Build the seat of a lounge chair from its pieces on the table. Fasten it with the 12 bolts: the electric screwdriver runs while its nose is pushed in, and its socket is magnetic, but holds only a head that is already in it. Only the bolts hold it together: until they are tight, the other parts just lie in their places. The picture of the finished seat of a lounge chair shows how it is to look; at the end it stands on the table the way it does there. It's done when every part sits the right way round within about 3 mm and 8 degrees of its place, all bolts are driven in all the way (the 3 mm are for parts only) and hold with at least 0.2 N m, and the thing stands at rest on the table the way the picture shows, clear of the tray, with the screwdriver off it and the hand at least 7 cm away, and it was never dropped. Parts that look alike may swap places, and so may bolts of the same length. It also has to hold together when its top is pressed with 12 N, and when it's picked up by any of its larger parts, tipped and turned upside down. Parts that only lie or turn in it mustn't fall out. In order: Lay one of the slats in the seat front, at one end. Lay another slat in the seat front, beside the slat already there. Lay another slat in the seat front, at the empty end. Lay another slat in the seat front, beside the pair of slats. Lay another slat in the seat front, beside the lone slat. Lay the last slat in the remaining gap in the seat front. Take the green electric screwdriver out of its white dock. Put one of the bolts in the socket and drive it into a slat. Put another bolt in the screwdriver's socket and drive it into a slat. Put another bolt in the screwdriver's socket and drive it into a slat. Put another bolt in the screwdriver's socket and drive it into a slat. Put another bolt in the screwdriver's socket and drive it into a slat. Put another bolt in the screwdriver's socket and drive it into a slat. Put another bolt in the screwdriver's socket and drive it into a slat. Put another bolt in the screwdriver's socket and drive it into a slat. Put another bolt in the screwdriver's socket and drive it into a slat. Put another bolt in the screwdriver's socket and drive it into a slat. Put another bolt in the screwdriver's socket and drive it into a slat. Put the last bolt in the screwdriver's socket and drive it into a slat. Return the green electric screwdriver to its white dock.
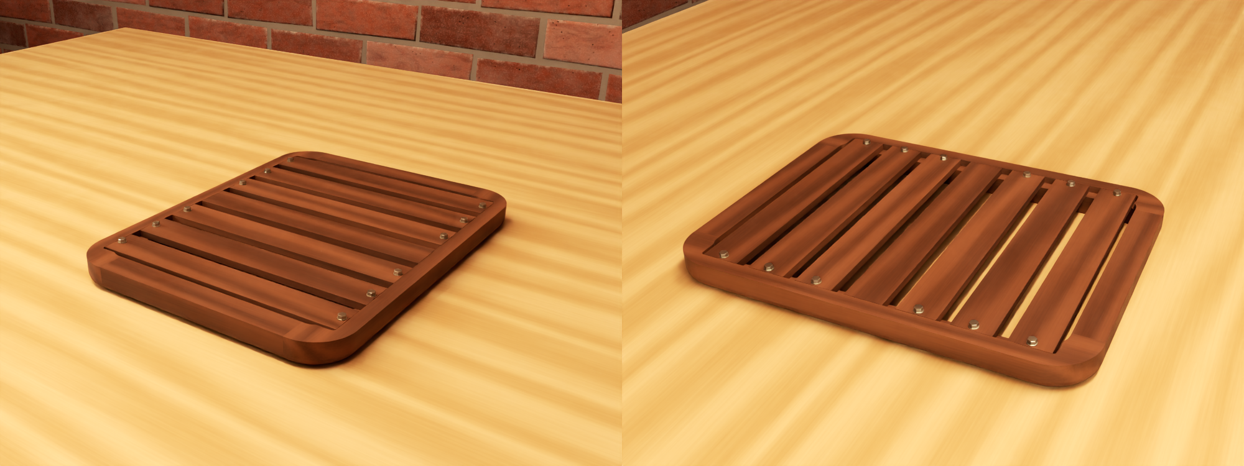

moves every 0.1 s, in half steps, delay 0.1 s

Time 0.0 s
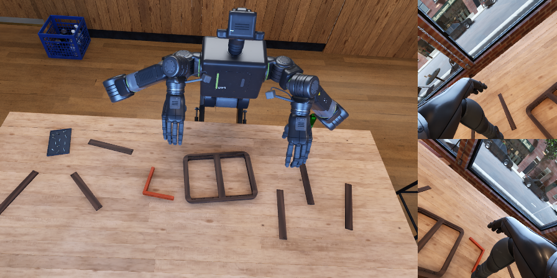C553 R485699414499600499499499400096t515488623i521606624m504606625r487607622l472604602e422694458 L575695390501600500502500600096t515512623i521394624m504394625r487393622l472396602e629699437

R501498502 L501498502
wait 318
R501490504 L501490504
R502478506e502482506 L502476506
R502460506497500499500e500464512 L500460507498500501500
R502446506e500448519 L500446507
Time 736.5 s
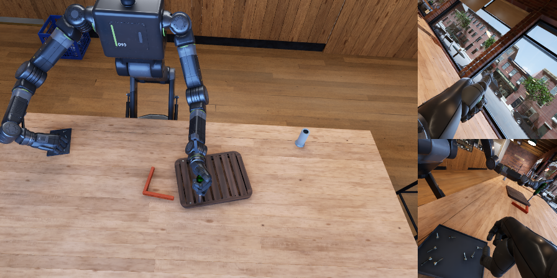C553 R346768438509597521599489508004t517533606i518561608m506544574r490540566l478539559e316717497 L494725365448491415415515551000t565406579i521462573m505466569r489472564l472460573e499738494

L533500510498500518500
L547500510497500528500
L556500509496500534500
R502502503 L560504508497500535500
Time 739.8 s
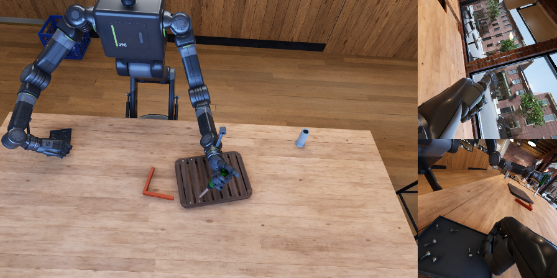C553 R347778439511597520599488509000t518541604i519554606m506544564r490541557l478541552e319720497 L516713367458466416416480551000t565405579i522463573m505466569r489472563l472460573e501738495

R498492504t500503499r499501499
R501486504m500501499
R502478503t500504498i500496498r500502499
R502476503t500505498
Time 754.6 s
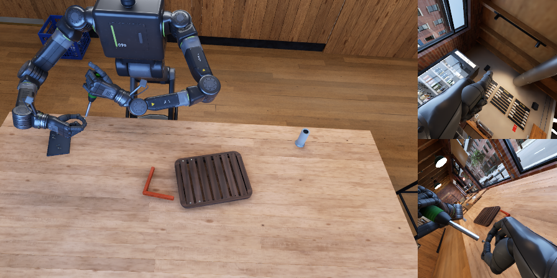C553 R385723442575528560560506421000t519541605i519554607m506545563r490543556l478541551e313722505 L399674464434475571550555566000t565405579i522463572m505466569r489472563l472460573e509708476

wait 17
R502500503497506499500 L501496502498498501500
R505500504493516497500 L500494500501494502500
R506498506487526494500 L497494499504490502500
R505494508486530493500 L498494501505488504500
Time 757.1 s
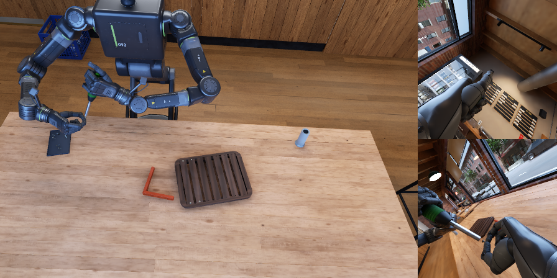C553 R387723443587528540543496410000t519541605i519554607m506545563r490543556l478541551e307724515 L398673463429471565544554572000t565405579i522463572m505466569r489472563l472460573e510712479

hold
R502496503498500501500
hold
hold
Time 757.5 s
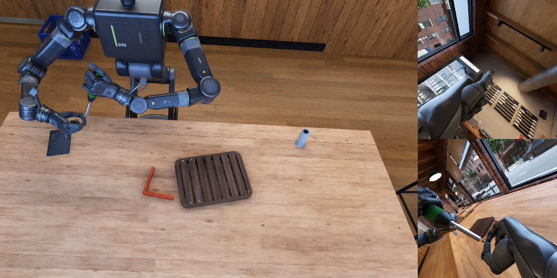C553 R387723443587529540543495410000t519541605i519554607m506545563r490543556l478541551e307724515 L398673463429471564544554572000t565405579i522463572m505466569r489472563l472460573e509713479

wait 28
R502494503
R502490503
R504488502500502500500
R504490502
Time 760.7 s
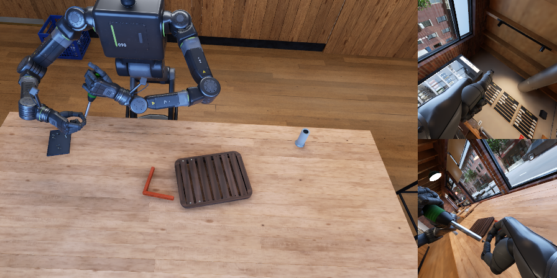C553 R387723443587529540543495410000t519541605i519554607m506545563r490543556l478541551e307724515 L398673463429471564544554572000t565405579i522463572m505466569r489472563l472460573e510713479

R505490504500498500500
R504490507503492501500
R505490504504488502500
R504492502507486503500t500505497i500495498
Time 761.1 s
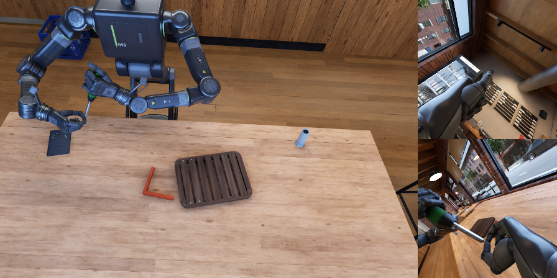C553 R387721443586529542545497411000t519541605i519554607m506545563r490543556l478541551e307723513 L398673463429471564544554572000t565405579i522463572m505466569r489472563l472460573e510712479

R504492499508484504500 Li500498494
R504492499508482504500i501495498
R504494499508482504500
R507496503508482504500
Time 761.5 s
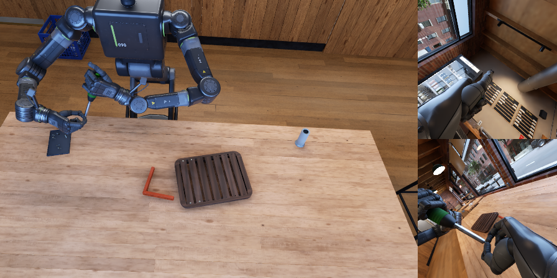C553 R387720443580528553555502416000t518541606i519554607m506545563r490543556l478541551e310721507 L398673463429471564544554572000t565405579i521463572m505467569r489472563l472460573e510712479

hold
R502494506498502501500
R502494506494512499500
R501494504491516497500
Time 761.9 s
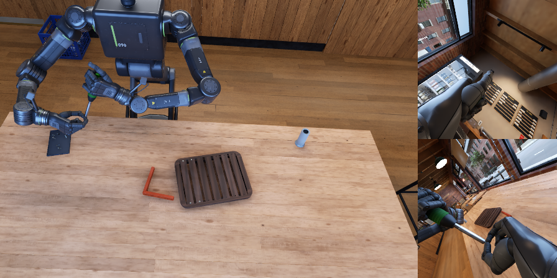C553 R387720443577528557558505419000t518541606i519554607m506545563r490543556l478541551e310721507 L398673463429471564544554572000t565405579i521463572m505467569r489472563l472460573e510712479

R499500503493512497500
R500506500
R498514497500500500500 L503498501
R495518496503496501500
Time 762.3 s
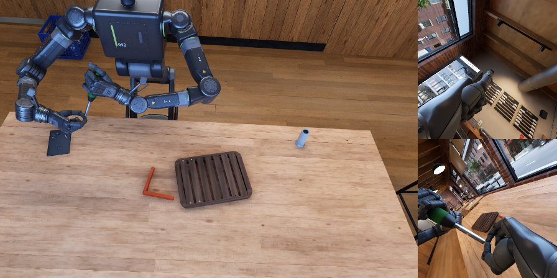C553 R387721443581529551552501415000t518541606i519554607m506545563r490543556l478541551e310722509 L397673463429471564544553572000t565405579i521463572m505467569r489472563l472460573e510713479

R492522498503494501500
R492520498501496502500
R494514499
R498506501
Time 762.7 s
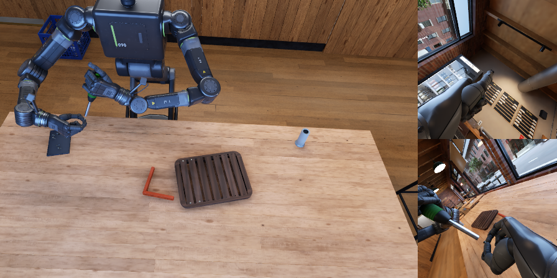C553 R385725442580528553555502416000t518541606i519554607m506545563r490543556l478541551e311723509 L398673463429471564544553572000t565405579i521463572m505467569r489472563l472460573e510713479

hold
hold
Rt502506497
hold
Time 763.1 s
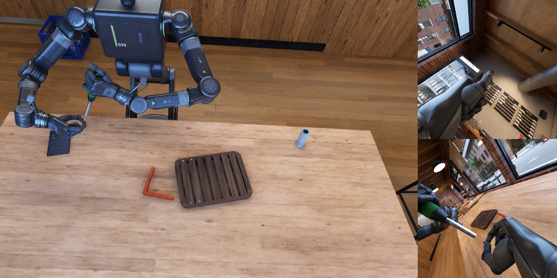C553 R385726442580528553555502416000t518541606i519554607m506545563r490543556l478541551e311723509 L398673463429471564544554572000t565405579i521463572m505467569r489472563l472460573e510712479

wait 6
R501498502
hold
hold
hold
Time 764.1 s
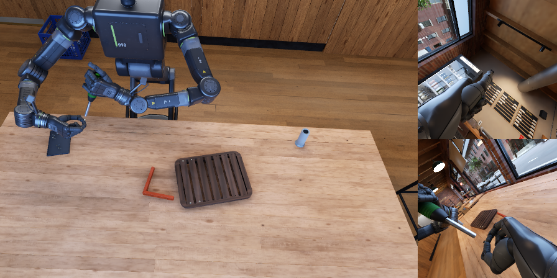C553 R385726442580528553555502416000t519541606i519554607m506545563r490543556l478541551e311723509 L398673463429471564544554572000t565405579i521463572m505467569r489472563l472460573e510712479

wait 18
R504492502500502500500
R505488504499504498500
R506484506497506499500
R508482504497506499500
R508482504497504499500
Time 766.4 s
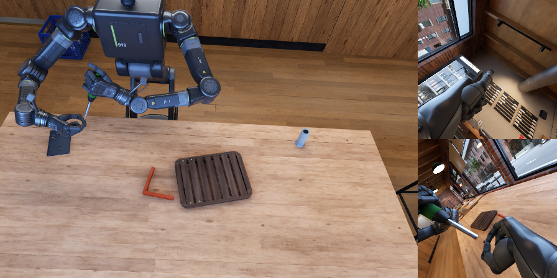C553 R386724443581529551553501415000t519541606i519554607m506545563r490543556l478541551e310723510 L398673463429471564544554572000t565405579i521463572m505467569r489472563l472460573e510712479

R507486503497504499500
R507488503
R506488506
R506488506
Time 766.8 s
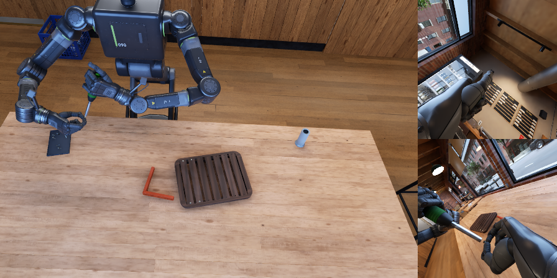C553 R387722443583529549551500414000t519541606i519554607m506545563r490543556l478541551e309723511 L398673463429471564544554572000t565405579i521463572m505467569r489472563l472460573e510712479

R505490504
R505492504503496501500
R505494504504492502500
R504494502506488501500
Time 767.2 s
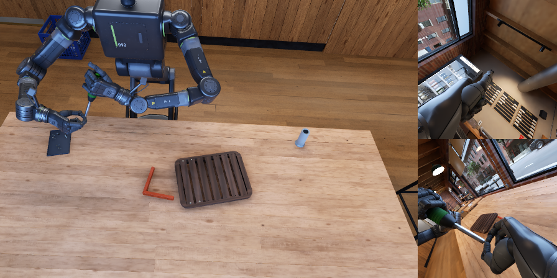C553 R387720443582529550552501415000t519541606i519554607m506545563r490543556l478541551e309722509 L398673463429471564544554572000t565405579i521463572m505467569r489472563l472460573e510712479

R503494501507486503500
R502494499508484504500t501506496
R503494498508482504500
R504496499508480504500
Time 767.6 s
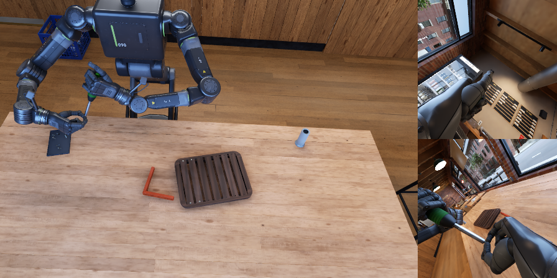C553 R387720443576528559560507420000t519541606i519554607m506545563r490543556l478541551e312721504 L398673463429471564544554572000t565405579i521463572m505467569r489472563l472460573e510712479

R507496503508482504500
R505498504502492503500
R503496505497504499500t501506496
R500494507493514497500
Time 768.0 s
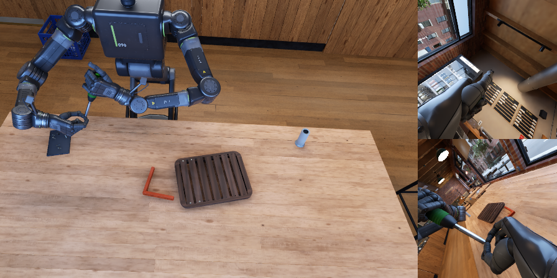C553 R387720443570526567567511426000t518541606i519554607m506545563r490543556l478541551e315720500 L398673463429471564544554572000t565405579i521463572m505467569r489472563l472460573e510712479

R499494506492518496500e476502530
R499498503493512497500
R498504501
R499512498501498502500
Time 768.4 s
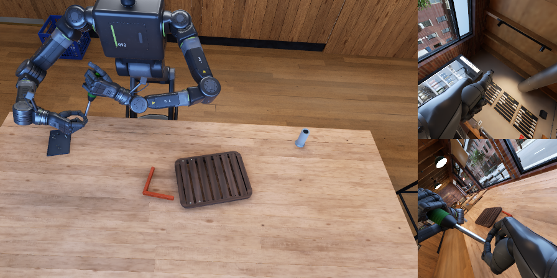C553 R387720443576528559560506420000t518541606i519554608m506545563r490543556l478541551e311720505 L398673463429471564544554572000t565405579i521463572m505467569r489472563l472460573e510712479

R495516496504494502500
R493520497
R493520497t500506496
R496512501t499505498i501495498
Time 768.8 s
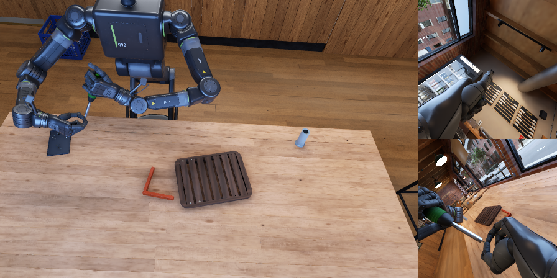C553 R386723442574527561562507422000t519542605i519552606m506545563r490543556l478541551e313721504 L398673463429470564544554572000t565405579i521463572m505467569r489472563l472460573e509713479

hold
hold
Rt500506497
Ri501495498
hold
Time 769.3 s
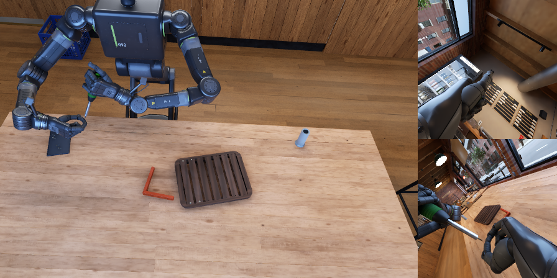C553 R385724442574527561562508422000t519542606i520552607m506545563r490543556l478541551e313721504 L398673463429471564544554572000t565405579i521463572m505467569r489472563l472460573e510712479

Ri500495497
Rt500506496i500495497
hold
hold
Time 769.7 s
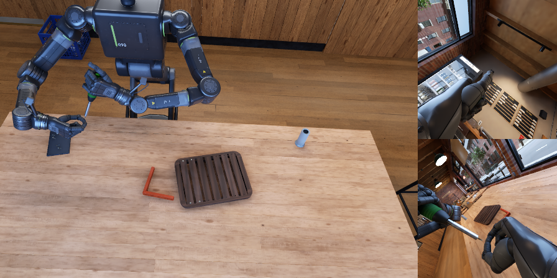C553 R385724442574527561562508422000t518542606i519552607m506545563r490543556l478541551e313721504 L398673463429471564544554572000t565405579i521463572m505467569r489472563l472460573e510712479

hold
hold
hold
hold
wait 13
